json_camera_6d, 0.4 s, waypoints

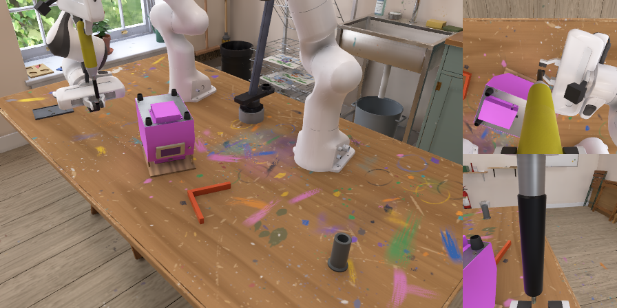R -400 -147 1185, 51 58 -63, -85 28 -44, 12. L -393 -336 1057, 0 84 55, -69 -39 61, 34. Camera 735, 0 -84 -54
{"right": {"position": [-0.400, -0.147, 1.185], "rotation": [0.084, -0.763, -0.641, -0.855, 0.275, -0.440], "gripper": 0.012}, "left": {"position": [-0.393, -0.336, 1.057], "rotation": [-0.725, 0.379, -0.574, -0.688, -0.394, 0.609], "gripper": 0.034}}

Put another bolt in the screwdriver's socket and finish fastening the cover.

{"right": {"position": [-0.403, -0.149, 1.190], "rotation": [0.084, -0.763, -0.641, -0.855, 0.276, -0.440], "gripper": 0.012}, "left": {"position": [-0.393, -0.338, 1.055], "rotation": [-0.772, 0.351, -0.530, -0.636, -0.419, 0.648], "gripper": 0.000}}
